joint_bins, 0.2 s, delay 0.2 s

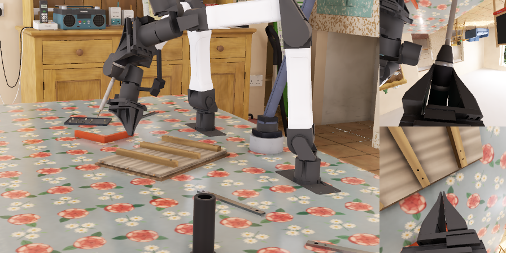R joints 18 5 121 31 79 89, 383 -114 58, 31 30 -90, 87 30 39, 3. L joints 39 5 93 11 73 -24, 436 -48 272, 52 -80 -32, 85 43 30, 34. Camera 938 1542 473, -40 -89 -22, -92 40 2

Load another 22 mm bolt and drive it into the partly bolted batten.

139 131 130 117 136 145 2 131 137 117 146 137 147 83
